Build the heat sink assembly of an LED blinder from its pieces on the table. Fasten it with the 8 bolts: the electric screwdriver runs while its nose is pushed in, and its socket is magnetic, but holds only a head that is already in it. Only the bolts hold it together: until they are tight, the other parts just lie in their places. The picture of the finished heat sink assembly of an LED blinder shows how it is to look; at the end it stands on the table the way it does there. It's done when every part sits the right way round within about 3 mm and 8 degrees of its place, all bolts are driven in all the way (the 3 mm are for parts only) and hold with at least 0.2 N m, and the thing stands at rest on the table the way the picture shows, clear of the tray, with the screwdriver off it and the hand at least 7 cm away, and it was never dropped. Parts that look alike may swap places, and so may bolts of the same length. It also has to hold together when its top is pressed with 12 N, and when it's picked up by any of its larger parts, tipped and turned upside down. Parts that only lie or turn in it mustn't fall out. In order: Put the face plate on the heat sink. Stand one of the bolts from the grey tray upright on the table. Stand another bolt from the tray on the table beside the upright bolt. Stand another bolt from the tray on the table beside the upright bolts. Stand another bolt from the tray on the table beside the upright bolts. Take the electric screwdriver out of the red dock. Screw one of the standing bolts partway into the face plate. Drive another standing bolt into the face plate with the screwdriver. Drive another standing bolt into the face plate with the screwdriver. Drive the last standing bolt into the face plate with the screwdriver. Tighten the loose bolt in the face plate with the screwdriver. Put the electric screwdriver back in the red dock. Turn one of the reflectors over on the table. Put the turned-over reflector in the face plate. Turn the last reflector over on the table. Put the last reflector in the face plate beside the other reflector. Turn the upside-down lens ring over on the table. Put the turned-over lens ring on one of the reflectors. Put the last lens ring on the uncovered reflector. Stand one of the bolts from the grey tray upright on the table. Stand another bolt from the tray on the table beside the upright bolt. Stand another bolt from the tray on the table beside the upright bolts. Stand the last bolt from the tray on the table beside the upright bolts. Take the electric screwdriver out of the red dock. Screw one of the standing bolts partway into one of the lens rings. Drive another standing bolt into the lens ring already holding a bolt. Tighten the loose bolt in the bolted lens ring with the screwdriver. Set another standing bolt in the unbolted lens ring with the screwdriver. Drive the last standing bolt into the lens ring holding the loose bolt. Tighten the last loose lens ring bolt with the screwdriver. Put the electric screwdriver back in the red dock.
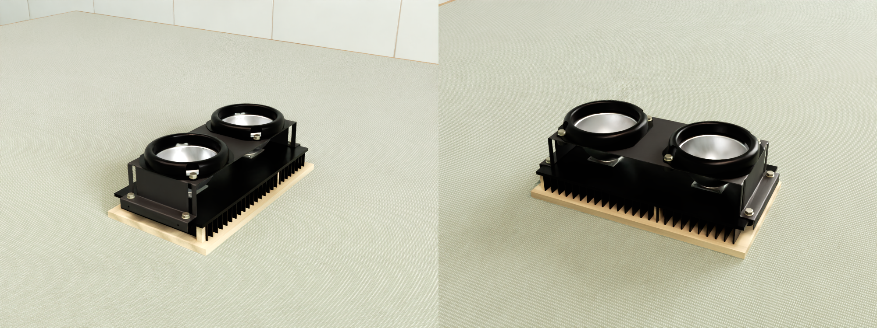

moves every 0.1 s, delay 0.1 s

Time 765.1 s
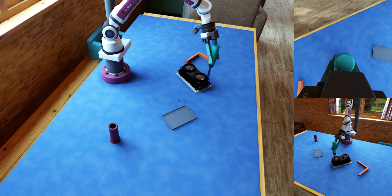C545 R590664474530586459421498439033

hold
hold
R500502499
hold
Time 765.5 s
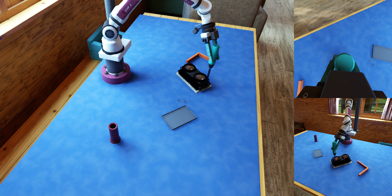C545 R590664474530586459421499439033

hold
hold
hold
hold
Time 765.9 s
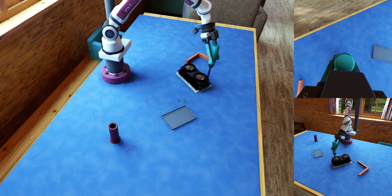C545 R590664474530586459421499439033

hold
hold
hold
hold
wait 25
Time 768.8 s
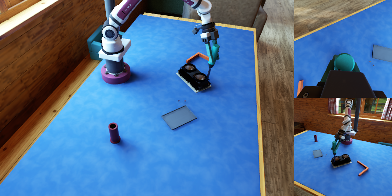C545 R590664474530586459421499439033

hold
hold
hold
hold
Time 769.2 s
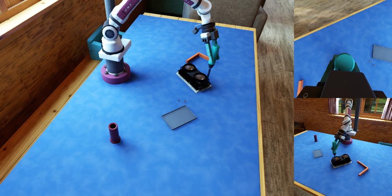C545 R590664474530586459421499439033

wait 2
R500501499
hold
R500500500
hold
R500501499500500500500
R501502498501500501500
R502502497502500501500
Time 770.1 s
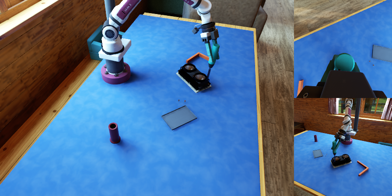C545 R590663474530586460421499439033

R502502496503500502500
R503502496504500502500
R503502495504500502500
R504502494505500503500
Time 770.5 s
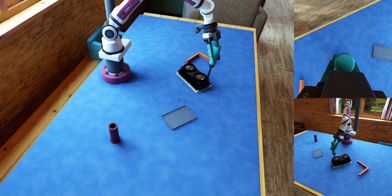C545 R591664473527589464421499438033

R504503493506501503500
R504503493505500503500
R504503493505500503500
R505503493505500504500
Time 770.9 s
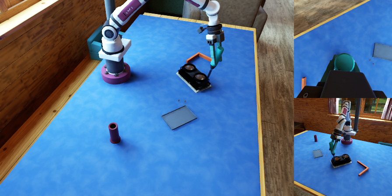C545 R593664470522593472421500438033

R505503493505500504500
R505503493505500503500
R505504493505501502500
R505504493505500503500
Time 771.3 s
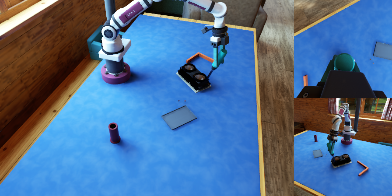C545 R595665468516597480421500438033

R505504494504500502500
R504504495503500501500
R503503496502500501500
R503503496502501501500
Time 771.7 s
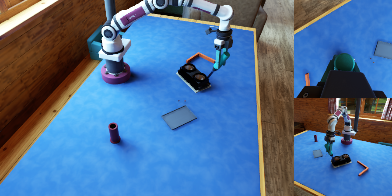C545 R596666466511599487421501438033

R502502497501501500500
R502502498
hold
R502501499499500499500
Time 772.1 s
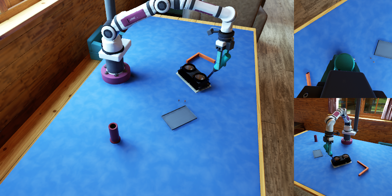C545 R596667465509599489421501439033

hold
R501500499
R501499499
R501498499
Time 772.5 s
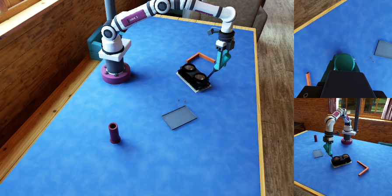C545 R596667465510599490421501439033

R502497498
R502497498
R501496498
R502496498
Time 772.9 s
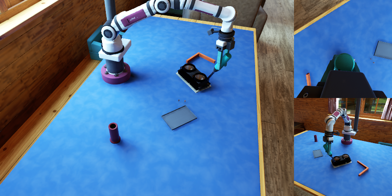C545 R597666464510599488421501439033

R503497497
R503499496
hold
hold
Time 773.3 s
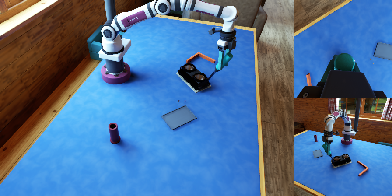C545 R598665463510599488421501439033

R500499499
hold
hold
hold
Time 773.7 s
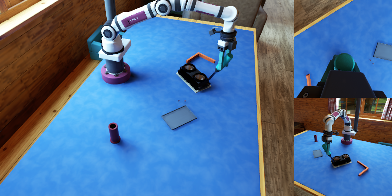C545 R598665463510599488421501439033

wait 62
R501495499
R501490497
R498490495499502500500
R492493492498504500500
R483497489495508499500
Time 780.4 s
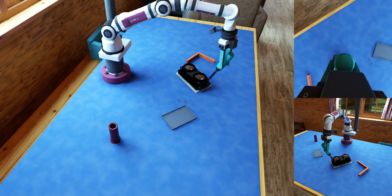C545 R598662461510599487420501440033

R475501487493511498500
R464504484492514498500
R456506481490517498500
R452506480489519497500
